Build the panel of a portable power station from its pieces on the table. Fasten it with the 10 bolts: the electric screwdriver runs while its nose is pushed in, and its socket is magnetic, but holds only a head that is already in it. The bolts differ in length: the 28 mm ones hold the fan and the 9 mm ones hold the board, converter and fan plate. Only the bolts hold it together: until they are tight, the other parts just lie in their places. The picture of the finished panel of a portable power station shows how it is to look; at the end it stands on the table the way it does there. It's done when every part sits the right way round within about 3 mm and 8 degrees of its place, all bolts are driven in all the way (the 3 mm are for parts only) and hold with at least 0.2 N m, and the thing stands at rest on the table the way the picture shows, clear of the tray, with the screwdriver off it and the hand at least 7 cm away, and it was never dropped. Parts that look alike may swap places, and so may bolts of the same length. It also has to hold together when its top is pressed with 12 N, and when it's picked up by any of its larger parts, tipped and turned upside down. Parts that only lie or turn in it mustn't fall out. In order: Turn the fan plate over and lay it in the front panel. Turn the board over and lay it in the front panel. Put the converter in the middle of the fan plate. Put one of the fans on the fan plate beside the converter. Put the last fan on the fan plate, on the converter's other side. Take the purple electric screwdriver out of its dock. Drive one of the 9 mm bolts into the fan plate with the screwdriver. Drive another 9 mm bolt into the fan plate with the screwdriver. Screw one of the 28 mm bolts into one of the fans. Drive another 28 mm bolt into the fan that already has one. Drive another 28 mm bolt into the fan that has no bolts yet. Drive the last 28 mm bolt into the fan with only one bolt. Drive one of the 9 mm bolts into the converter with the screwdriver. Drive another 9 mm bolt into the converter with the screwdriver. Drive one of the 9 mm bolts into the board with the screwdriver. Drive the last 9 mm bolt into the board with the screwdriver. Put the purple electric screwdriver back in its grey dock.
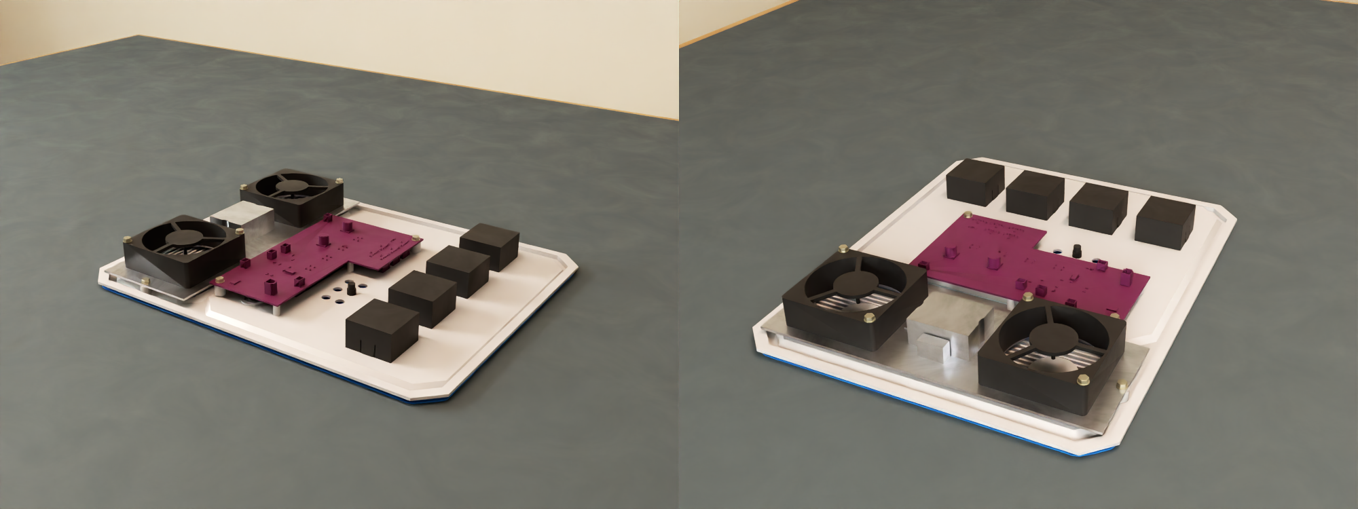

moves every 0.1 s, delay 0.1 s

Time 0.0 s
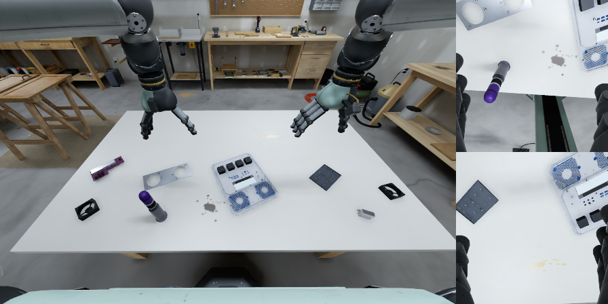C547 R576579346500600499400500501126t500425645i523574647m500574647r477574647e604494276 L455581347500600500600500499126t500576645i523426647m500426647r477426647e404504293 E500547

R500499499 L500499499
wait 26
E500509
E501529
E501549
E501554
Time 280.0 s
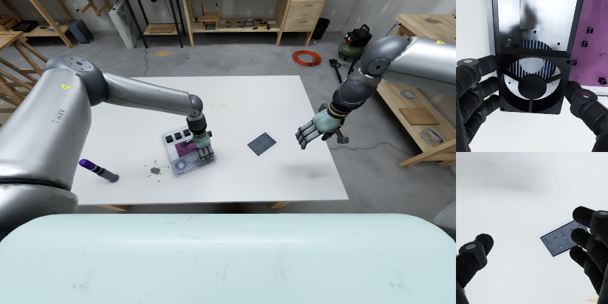C561 R585624331500600499402500483079t500451645i523548647m500548647r477548646e633536279 L471675350500600501458499591063t500541645i523460647m500460647r477460647e422554320 E500560

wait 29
L499501499
L498506498
L498511497e499514499
L498513498499500499500
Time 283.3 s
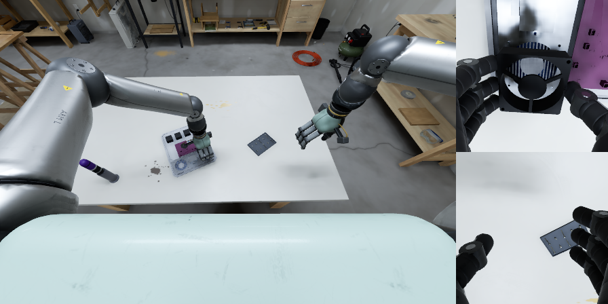C561 R585624331500600500402500483079t500451645i523548647m500548647r477548646e633536279 L470677350500600501458499591063t500541645i523460647m500460647r477460647e421556320 E500560

L498511499
L499507499
L499504498
L499502499
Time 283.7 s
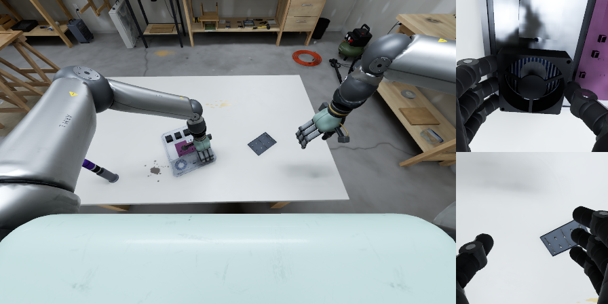C561 R585623331500600500402500483079t500451645i523548647m500548647r477548646e633535279 L470681349501600500458501591063t500541645i523460647m500460647r477460647e422559320 E500560

hold
L499501499
Lt500495500i500503500m500503500r500503500
Lt500501500i500499500m500499500r500499500
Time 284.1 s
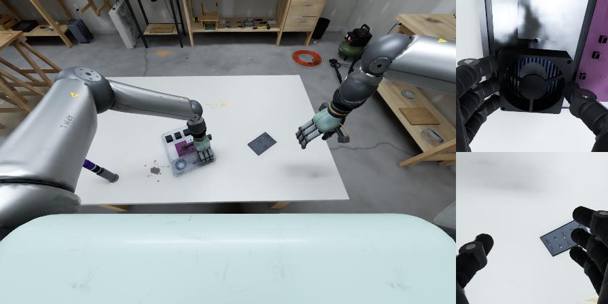C561 R585623331500600499402500483079t500451645i523548647m500548647r477548646e633535279 L470681349501600500458500591061t500540645i523461647m500461646r477461647e422559320 E500560

Lt500503500i500497500m500497500r500497500
Lt500503500i500497500m500497500r500497500
Lt500503500i500497500m500497500r500497500
Lt500503500
Lt500505500i500496500m500496500r500496500
Lt500504500
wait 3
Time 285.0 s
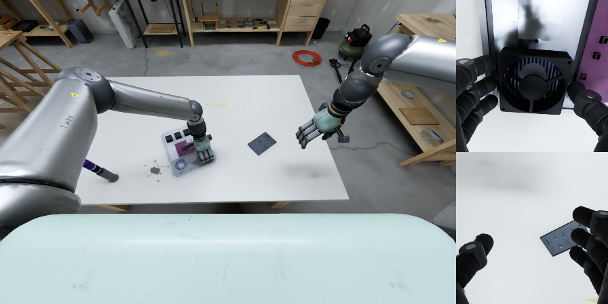C561 R585623331500600499402500483079t500451645i523548647m500548647r477548646e633535279 L470681349501600500458500591073t500546645i523455647m500456646r477456647e422559320 E500560

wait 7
L500498499
L500496499
L499492499
L499488499
L499484499
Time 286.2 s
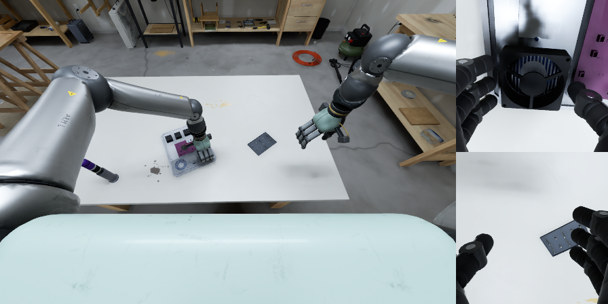C561 R585623331500600499402500483079t500451645i523548647m500548647r477548646e633535279 L470678349501600500458500591073t500546645i523455647m500456646r477456647e421557320 E500560

L499479500
L499477500
L500481499
L500488498
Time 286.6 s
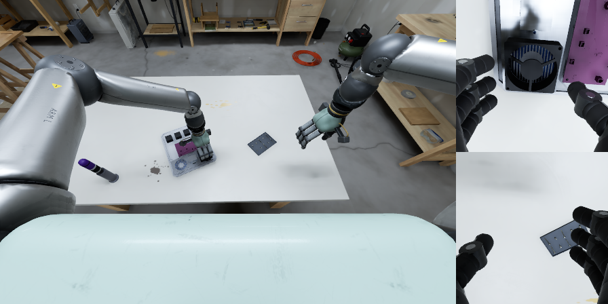C561 R585623331500600499402500483079t500451645i523548647m500548647r477548646e633535279 L470670350501600500458500591073t500546645i523455647m500456646r477456647e418552320 E500560

hold
hold
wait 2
L499499499
hold
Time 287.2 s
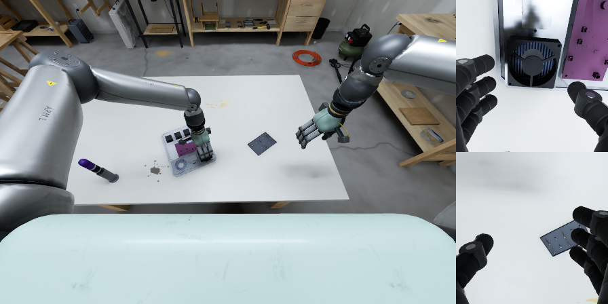C561 R585623331500600499402500483079t500451645i523548647m500548647r477548646e633535279 L470668350501600500458500591073t500546645i523455647m500456646r477456647e418551320 E500560

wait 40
B500503500
B501512500
B501525501
B501538502
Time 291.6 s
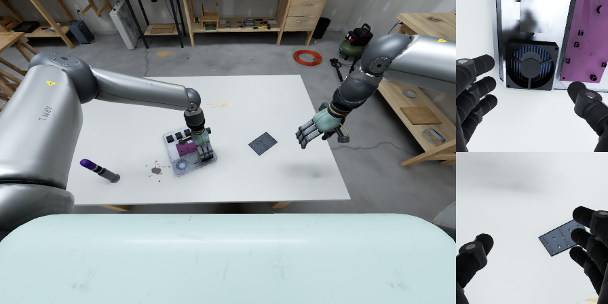C561 R584624331500600500402500483079t500451645i523548647m500548647r477548646e630535279 L469668350500600500458500591073t500546645i523455647m500456646r477456647e415551320 E500560

B502549502
B503556502
B503561503
B502562503
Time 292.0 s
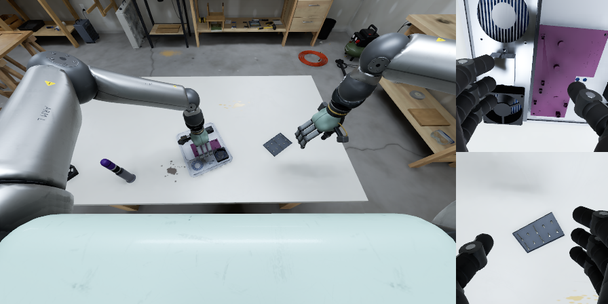C561 R584623331500600500402500482079t500451645i523548647m500548647r477548646e633535279 L470669350501600500458500591073t500546645i523455647m500456646r477456647e418551319 E500560

B502560502
B502554502
B502547503
B501538502
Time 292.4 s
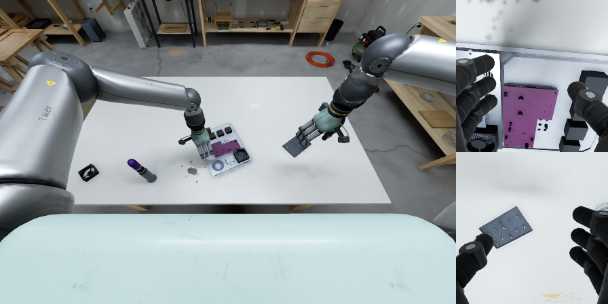C561 R585623331501600500402500483079t500451645i523548647m500548647r477548646e634535279 L471668350501600500458500591073t500546645i523455647m500456646r477456647e419551320 E500560

B501525501
B501513501
hold
hold
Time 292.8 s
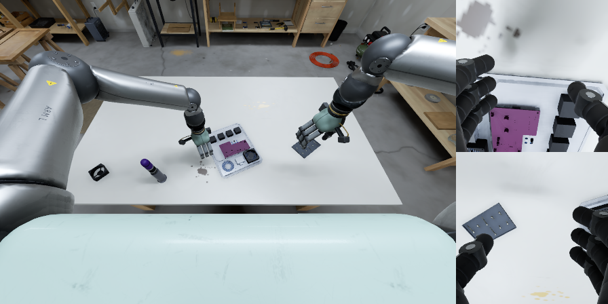C561 R586623331501600499402501483079t500451645i523548647m500548647r477548646e634536279 L471669350501600500458501591073t500546645i523455647m500456646r477456647e420551320 E500560

hold
hold
hold
hold
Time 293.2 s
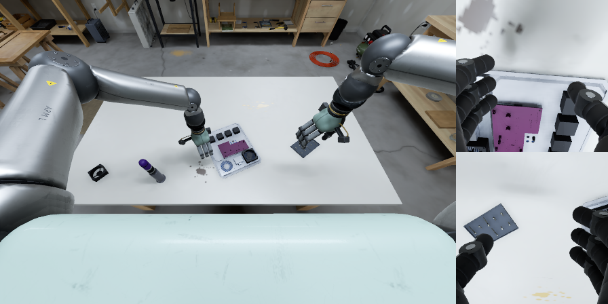C561 R585623331500600500402500483079t500451645i523548647m500548647r477548646e632535279 L470668350501600500458500591073t500546645i523455647m500456646r477456647e418551320 E500560

hold
hold
hold
hold
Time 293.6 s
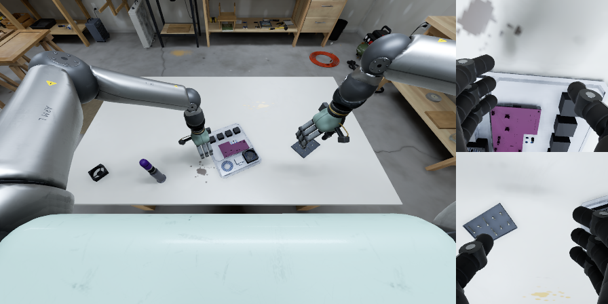C561 R585623331500600499402500483079t500451645i523548647m500548647r477548646e633535279 L470668350501600500458500591073t500546645i523455647m500456646r477456647e418551320 E500560

hold
hold
hold
hold
hold
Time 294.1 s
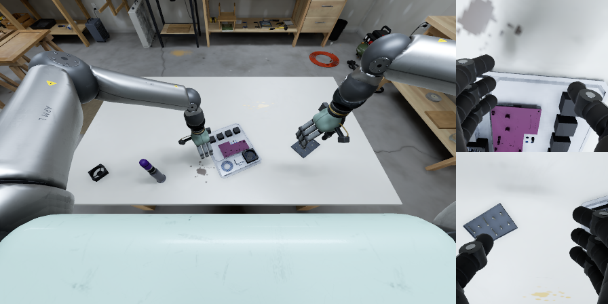C561 R585623331500600499402500483079t500451645i523548647m500548647r477548646e633535279 L470668350501600500458500591073t500546645i523455647m500456646r477456647e418551320 E500560

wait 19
L499497499t500502500i500498500m500497500r500497500
L498493499t500505500i500495500m500495500r500494500
L493490500500498500500m500495500r500495500
L480490503500493500500
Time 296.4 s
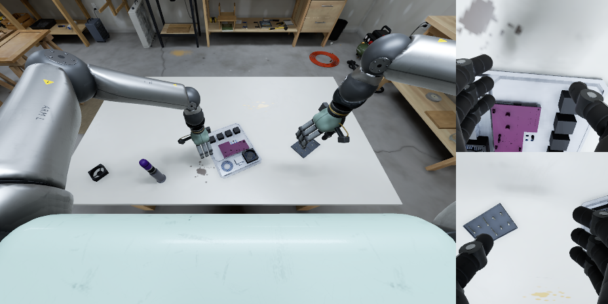C561 R585623331500600499402500483079t500451645i523548647m500548647r477548646e633535279 L469666350501600500457500590080t500550645i523452647m500452646r477451647e417550319 E500560

L467493507500488500500
L456497510500484500500
L450499512500482500500
L448500512500482500500e474500488
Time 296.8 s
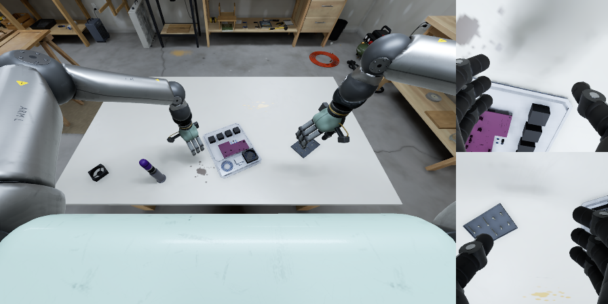C561 R585623331500600500402500483079t500451645i523548647m500548647r477548646e633535279 L452664355500600500438500578083t500551645i523451647m500450646r477450647e405549315 E500560

L449499511500482500500
L449498510500481500500
L450497508500482500500
L449499505500482500500
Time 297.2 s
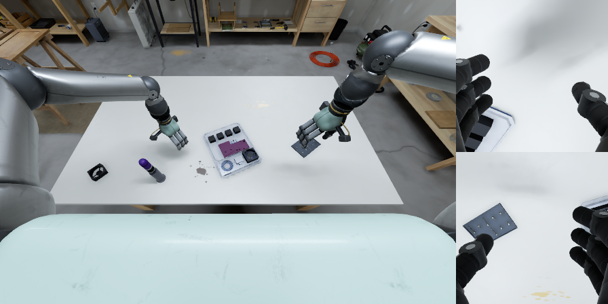C561 R585622331500600500402500483079t500451645i523548647m500548647r477548646e633535279 L430663359501600500419501558083t500551645i523451647m500450646r477450647e394549308 E500560

L448499503501481500500e482501487
L449499500500480500500
L449500496500480501500
L449501492500480501500
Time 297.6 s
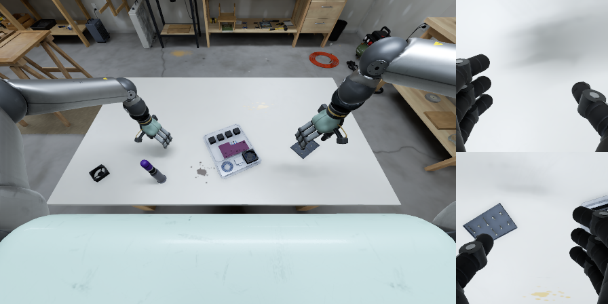C561 R585625331500600499402500483079t500451645i523548647m500548647r477548646e633536279 L407666360501600500405501531083t500551645i523451647m500450646r477450647e385552302 E500560

L450499490500480500500
L451499487500480500500
L451499484500481500500
L454499480500481500500
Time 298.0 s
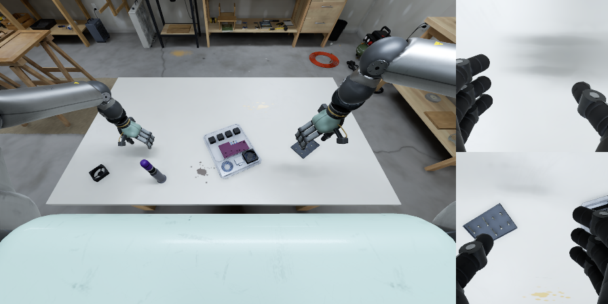C561 R585625331500600499402500483079t500451645i523548647m500548647r477548646e633536279 L385666355501600500400501501083t500551645i523451647m500450646r477450647e376553293 E500560

L455499476500481501500
L457499475500481501500e485499479
L457499475500481500500
L456498475500482500500
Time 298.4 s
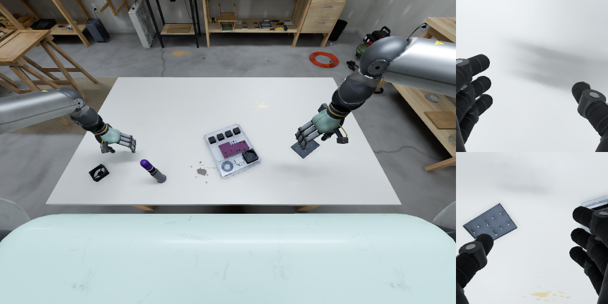C561 R585624331500600499402500483079t500451645i523548647m500548647r477548646e633536279 L365665346501600500404501472083t500551645i523451647m500450646r477450647e368553282 E500560

L455498474500482501500e488507478
L455499474500481501500
L454500473500480500500
L456499474500481500500
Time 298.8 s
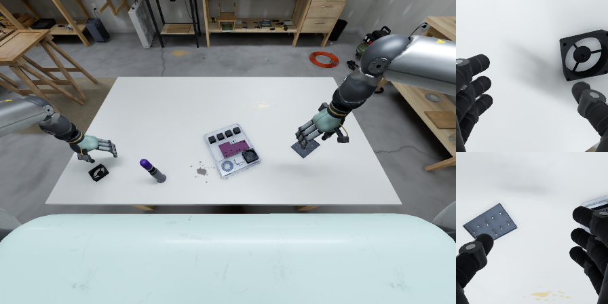C561 R585624331500600500402500483079t500451645i523548647m500548647r477548646e633536279 L345665335500600500416500446083t500551645i523451647m500450646r477450647e363555273 E500560

L458501475500483500500
L467508481500486500500
L478513487500491501500
L490513493500496501500
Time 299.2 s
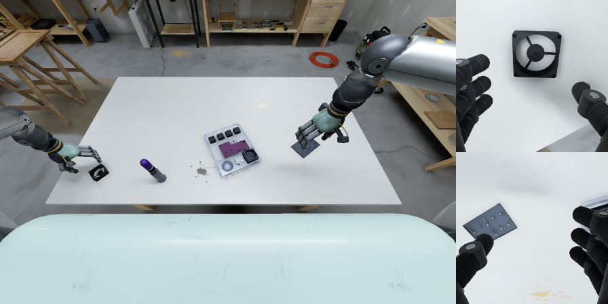C561 R585624331500600500402500483079t500451645i523548647m500548647r477548646e633536280 L330668327500600500429500429083t500551645i523451647m500450646r477450647e363558271 E500560

L498509497
L502504499
hold
hold
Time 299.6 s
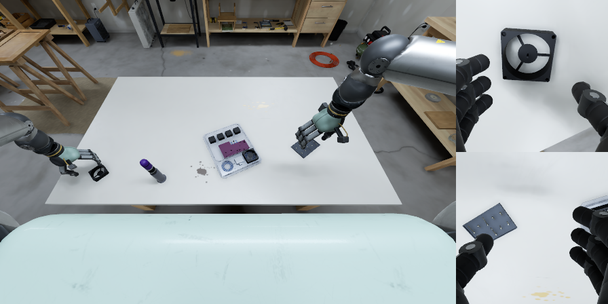C561 R585624331500600499402500483079t500451645i523548647m500548647r477548646e633536279 L330671326500600500430500429083t500551645i523451647m500450646r477450647e363559271 E500560

hold
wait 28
L501499499
L502502499
L505507499500499500500
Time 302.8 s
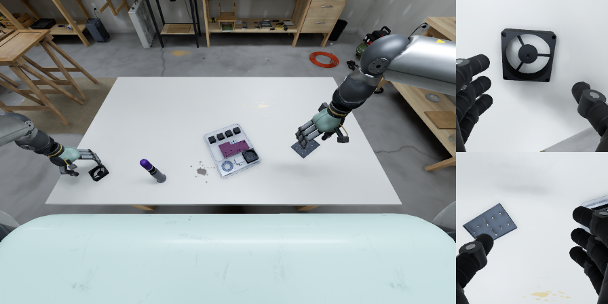C561 R585624331500600499402500483079t500451645i523548647m500548647r477548646e633536279 L330671326500600500430500429083t500551645i523451647m500450646r477450647e363559271 E500560

L508516498
L508522498
L505522498
L503519499
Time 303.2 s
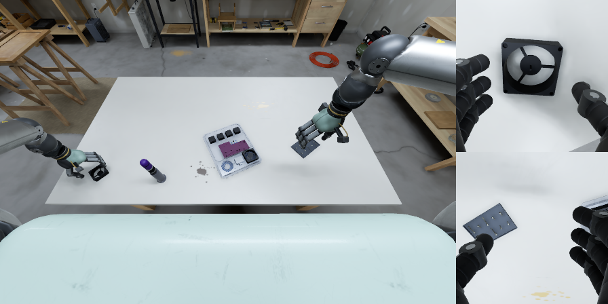C561 R585624331500600499402500483079t500451645i523548647m500548647r477548646e633536279 L332679326500600500430500428083t500551645i523451647m500450646r477450647e365564273 E500560

L502514500
L501508499
hold
hold
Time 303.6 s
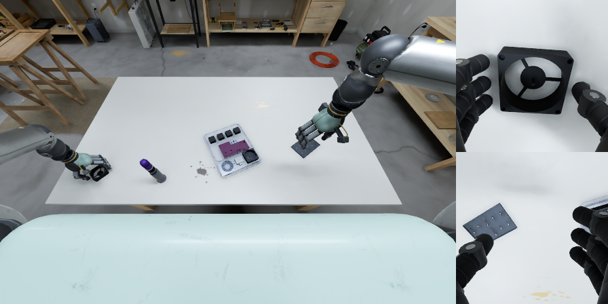C561 R585624331500600499402500483079t500451645i523548647m500548647r477548646e633536279 L333685326500600500430500428083t500551645i523451647m500450646r477450647e366567275 E500560

hold
Lt500496500i500502500m500502500r500502500
Lt500493500i500505500m500506500r500505500
L501499499i500509500m500509500r500508500
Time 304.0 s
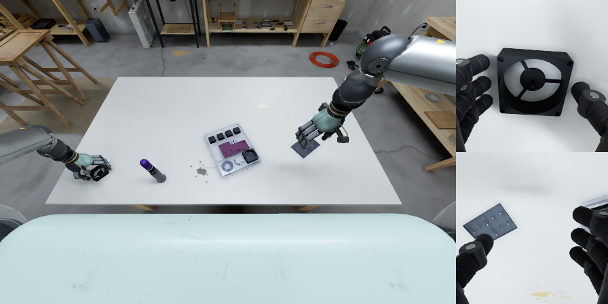C561 R585624331500600499402500483079t500451645i523548647m500548647r477548646e633536279 L333685326500600500430500428078t500548645i523452647m500452646r477452647e366567275 E500560

Lt500492500i500510500m500505500r500510500
Lt500493500i500505500m500505500r500505500
Li500504500m500505500r500505500
Lt500503500i500501500m500502500r500501500
Lt500499500i500503500m500502500r500503500
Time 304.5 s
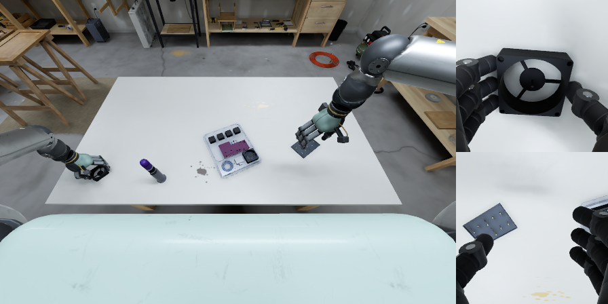C561 R585624331500600499402500483079t500451645i523548647m500548647r477548646e633536279 L333685326500600500430500428065t500543645i523460647m500459646r477460647e366567275 E500560

Lt500495500i500505500m500503500r500504500
Lm500504500
Lt500490499i500507499m500507499r500506499
Li500507499r500507499
Lt500490499m500506500
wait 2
L501497499
L501495499
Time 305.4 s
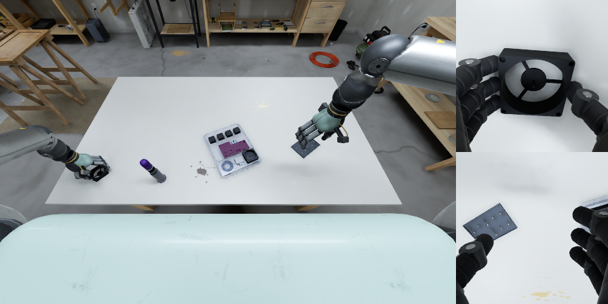C561 R585624331500600499402500483079t500451645i523548647m500548647r477548646e633536279 L333685326500600500430500428064t500543645i523462646m500462647r477462646e366566275 E500560

L500491499
L500487499
L501483498
L501480498
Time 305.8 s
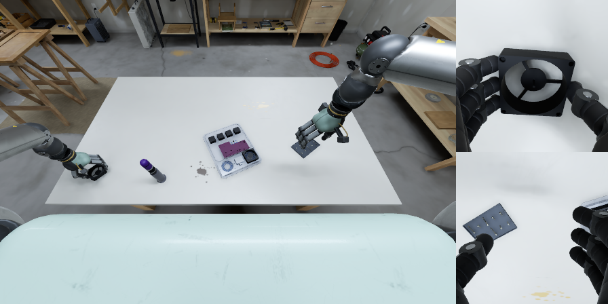C561 R585624331500600499402500483079t500451645i523548647m500548647r477548646e633536279 L333680326500600500430500428064t500543645i523462646m500462647r477462646e364563273 E500560

L501481499e497488498
L501484500
L501490500
hold
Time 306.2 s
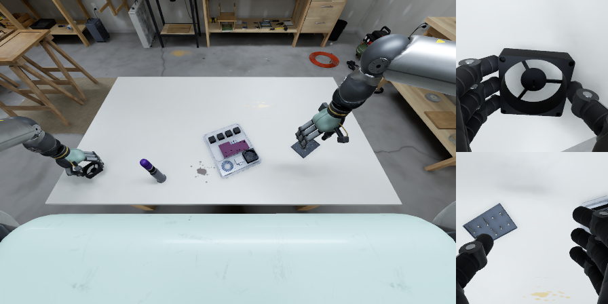C561 R585624331500600499402500483079t500451645i523548647m500548647r477548646e633536279 L333674326500600500430500428064t500543645i523462646m500462647r477462646e363559271 E500560

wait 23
Lm500506499
hold
hold
hold
hold
hold
hold
hold
hold
hold
hold
hold
hold
hold
hold
hold
hold
Li500506500
hold
hold
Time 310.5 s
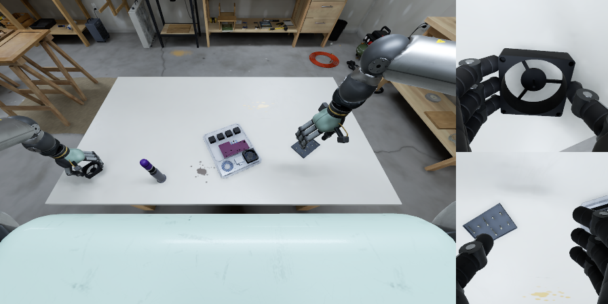C561 R585624331500600499402500483079t500451645i523548647m500548647r477548646e633536279 L333674326500600500430500428063t500543645i523462647m500462646r477462646e363559271 E500560

Lr500505500
hold
hold
hold
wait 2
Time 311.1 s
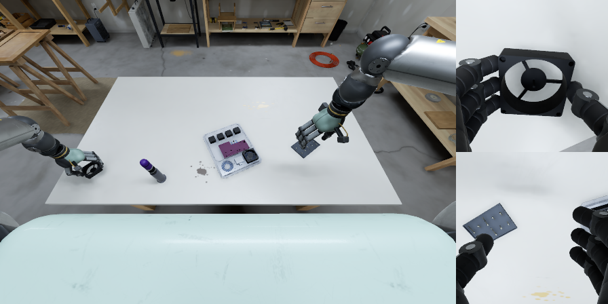C561 R585624331500600499402500483079t500451645i523548647m500548647r477548646e633536279 L333674326500600500430500428063t500543645i523462647m500462646r477462647e363559271 E500560

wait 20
L500495499
L500490500
L503483500
L506473501500500499500
L513468505500500497500
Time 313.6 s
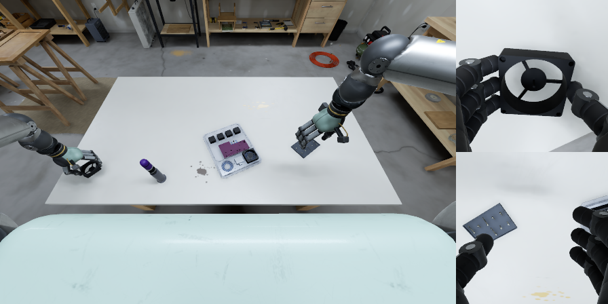C561 R585624331500600499402500483079t500451645i523548647m500548647r477548646e633536279 L333669326500600500430500428063t500543645i523462647m500462646r477462647e362556268 E500560

L524467512500501494500
L532473516500501492500
L536481519500502491500
L537485519499502490500
